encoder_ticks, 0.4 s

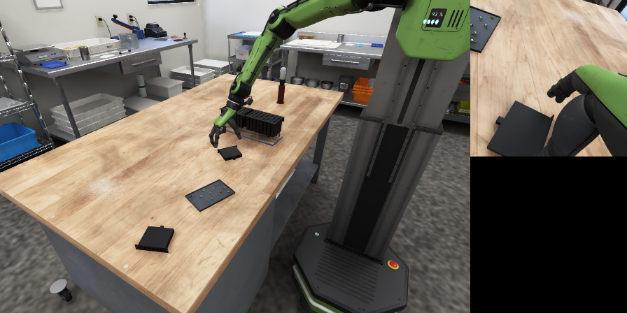R joints -54 62 68 9 98, 151 -600 61, 1 20 -98, 80 -59 -11, 96, tips 15 -10 124, 24 104 125, 7 105 125, -10 40 66. Torso joints 836. Base. Camera 974 -69 606, -72 -43 -54, -51 86 0
1433,2756,2820,2153,3167,96,15,-10,124,24,104,125,7,105,125,-10,40,66,836,0,0,2048

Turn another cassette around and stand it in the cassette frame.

1429,2756,2816,2170,3155,96,15,-10,124,24,104,125,7,105,125,-10,40,66,836,0,0,2048
